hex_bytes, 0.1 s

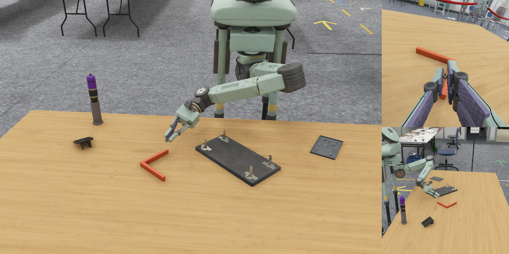R -87 712 1169, -56 33 -76, -83 -24 51, 6. Base. Camera 788, 0 50 87, 100 1 0

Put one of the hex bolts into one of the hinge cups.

8537BB7C78427BE687FFF800800800
